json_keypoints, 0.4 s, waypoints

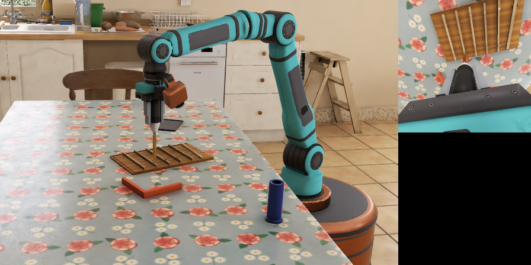R 840 -27 927, -1 0 -100, -99 14 1, 36. Base. Camera 1828 1266 1395, -64 -70 -30, -74 67 3
{"arm": {"points": [840.4, -27.3, 1046.7, 867.6, -30.6, 926.5, 811.8, -22.9, 926.8]}, "base": [0.0, 0.0, 0.000]}

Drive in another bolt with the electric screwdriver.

{"arm": {"points": [841.4, -34.1, 1041.7, 863.6, -36.8, 921.5, 817.8, -30.5, 921.8]}}
